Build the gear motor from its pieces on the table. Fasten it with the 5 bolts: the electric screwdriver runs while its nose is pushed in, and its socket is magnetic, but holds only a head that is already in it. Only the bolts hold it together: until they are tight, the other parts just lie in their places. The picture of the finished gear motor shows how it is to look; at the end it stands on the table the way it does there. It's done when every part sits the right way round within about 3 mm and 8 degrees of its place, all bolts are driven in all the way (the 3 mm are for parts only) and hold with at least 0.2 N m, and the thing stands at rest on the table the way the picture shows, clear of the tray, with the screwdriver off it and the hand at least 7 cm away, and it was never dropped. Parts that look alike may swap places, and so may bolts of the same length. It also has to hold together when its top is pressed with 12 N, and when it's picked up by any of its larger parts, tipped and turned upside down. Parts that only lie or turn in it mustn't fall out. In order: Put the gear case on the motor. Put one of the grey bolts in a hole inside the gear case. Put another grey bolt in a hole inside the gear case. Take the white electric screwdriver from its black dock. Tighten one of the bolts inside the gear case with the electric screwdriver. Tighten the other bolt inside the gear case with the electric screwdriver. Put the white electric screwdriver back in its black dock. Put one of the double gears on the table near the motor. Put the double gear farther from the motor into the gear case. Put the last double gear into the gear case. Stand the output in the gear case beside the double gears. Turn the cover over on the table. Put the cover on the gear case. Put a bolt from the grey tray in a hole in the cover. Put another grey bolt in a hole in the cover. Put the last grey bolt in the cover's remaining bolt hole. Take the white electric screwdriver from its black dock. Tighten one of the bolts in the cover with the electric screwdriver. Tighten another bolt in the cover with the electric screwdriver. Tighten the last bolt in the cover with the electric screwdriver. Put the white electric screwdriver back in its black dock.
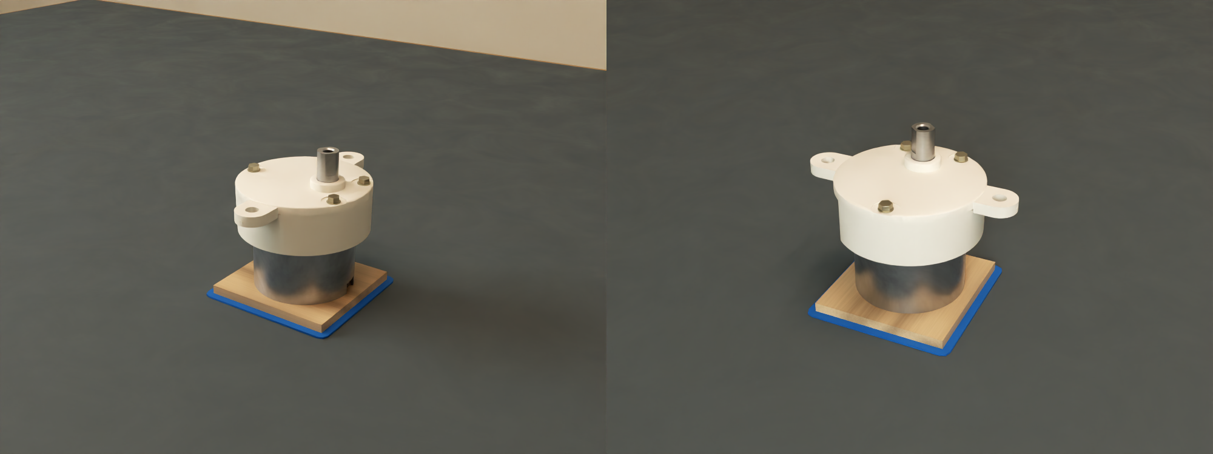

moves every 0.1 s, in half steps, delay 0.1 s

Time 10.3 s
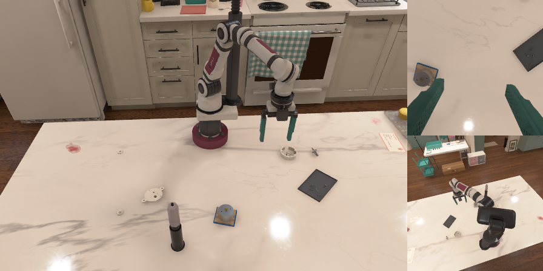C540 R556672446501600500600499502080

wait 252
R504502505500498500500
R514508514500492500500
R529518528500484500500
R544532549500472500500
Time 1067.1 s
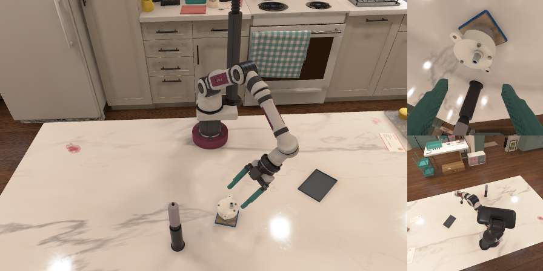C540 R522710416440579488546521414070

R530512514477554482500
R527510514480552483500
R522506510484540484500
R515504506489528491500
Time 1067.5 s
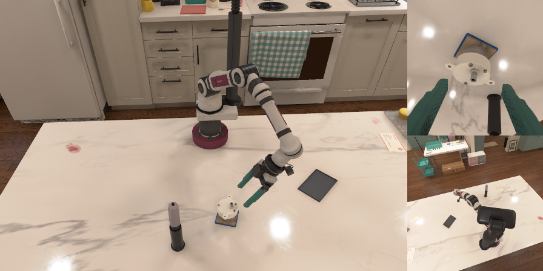C540 R528712419447585497512503401070

R507502502496514495500
R503500500499506498500
hold
R500500500
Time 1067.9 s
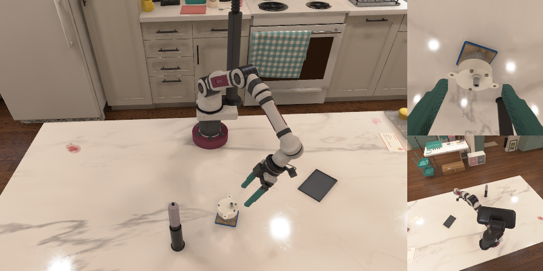C540 R529713420450586499502500400070

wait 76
R500500500500500497495
R497502500499502493500
R493502498497508484480
R486504496497514471500
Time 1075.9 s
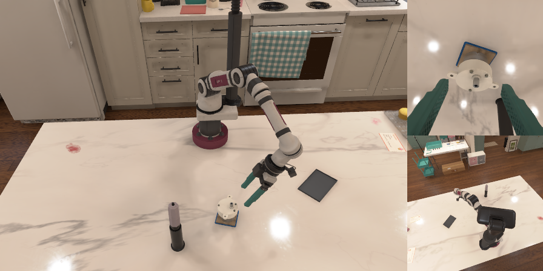C540 R529713420452588499502499400065

R481506495496520461483
R478506495496522454500
R481506495494522455486
R482512494495520460500
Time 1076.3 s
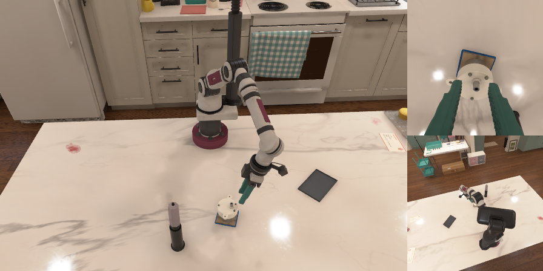C540 R526714419474597501489498401034

R485520494497516469500
R489526496498512478500
R494532499497506487500
R497534500
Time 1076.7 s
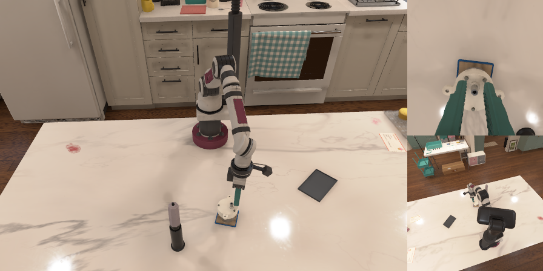C540 R523718418497600500477499403022

R498530501500500497500
R500520500
R500512500
hold
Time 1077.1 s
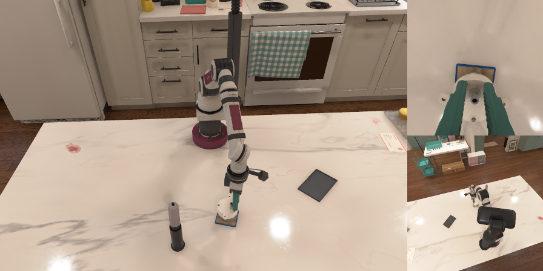C540 R522724418500600500476500403022

hold
hold
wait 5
R500502500
R500504500
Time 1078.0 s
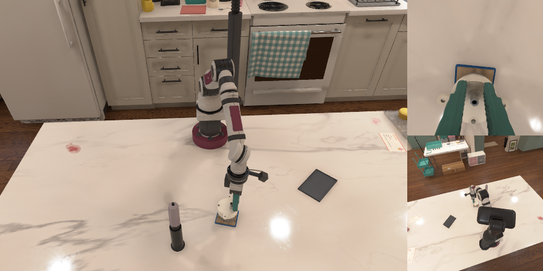C540 R522724418500600499476500403022

R500504500
R500504500
R501504502
R501504502
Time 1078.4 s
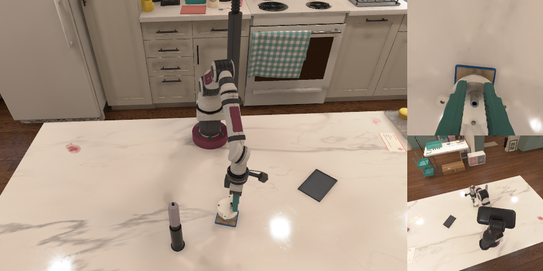C540 R522725418500600500476500403022

R502504499
hold
R500506497
R500508497
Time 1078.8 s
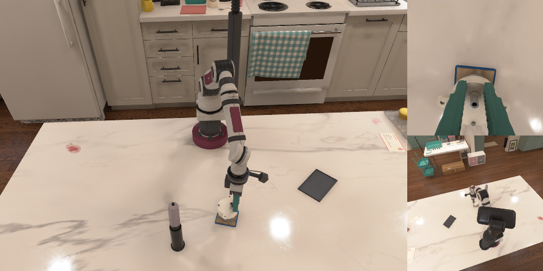C540 R522725418500600500476500403022

hold
R500510500
hold
hold
hold
R500510500
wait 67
R500510500
R500512500
hold
R501514502
hold
R501516502
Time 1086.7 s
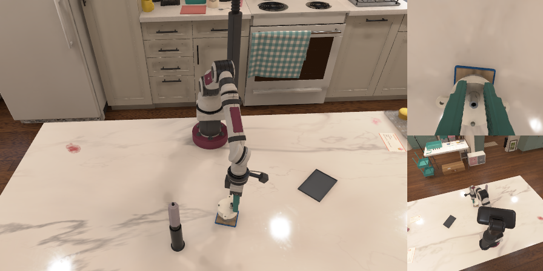C540 R522725418500600499476499403022

hold
hold
R500518500
hold
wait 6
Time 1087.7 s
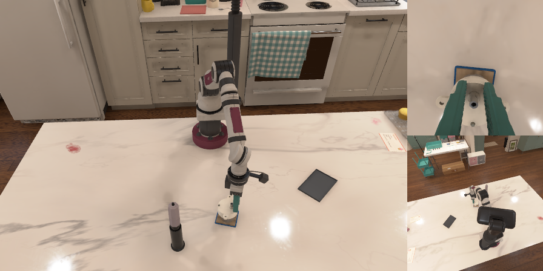C540 R523725418500600500476500403022

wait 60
R498518501
hold
hold
hold
hold
hold
hold
hold
hold
hold
hold
hold
hold
hold
hold
hold
hold
hold
hold
hold
hold
hold
hold
hold
hold
hold
hold
hold
hold
hold
hold
hold
hold
hold
hold
hold
hold
hold
R498518501
hold
hold
hold
hold
hold
hold
hold
hold
hold
hold
hold
hold
hold
hold
hold
hold
hold
hold
hold
hold
hold
hold
hold
hold
hold
hold
hold
hold
R498514501
R498510501
R500502500
R500488500501500502504
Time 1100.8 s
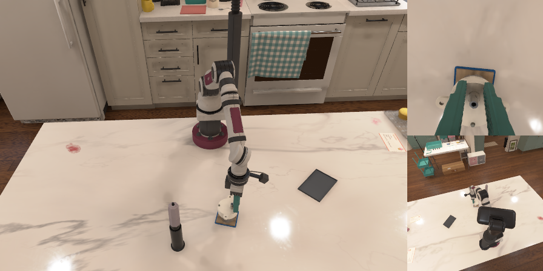C540 R523726417501600499476500403022

R500472500
R503454500500500500514
R508444501
R513438500500500500519
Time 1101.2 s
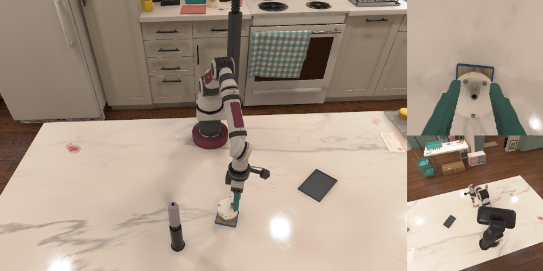C540 R523719418500600500476500403038

R515430496
R518426493500500500522
R520428493
R520438496500500500509
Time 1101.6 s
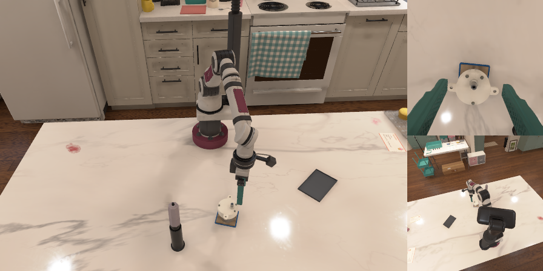C540 R526705417500600499476499403074

R517454499
R512472498
R504488499
hold
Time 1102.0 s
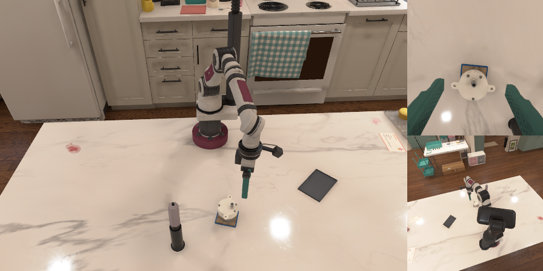C540 R529696416500600499476499403080

hold
hold
hold
hold
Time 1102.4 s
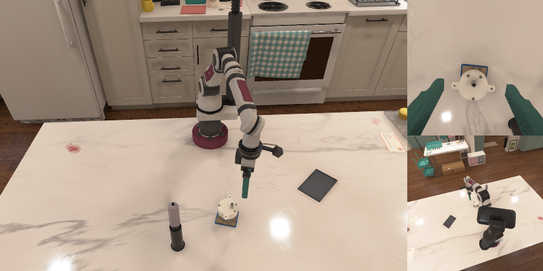C540 R529696416500600499476499403080

hold
hold
hold
hold
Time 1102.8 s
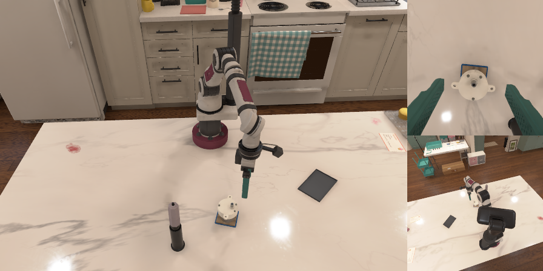C540 R529696416500600499476499403080

done
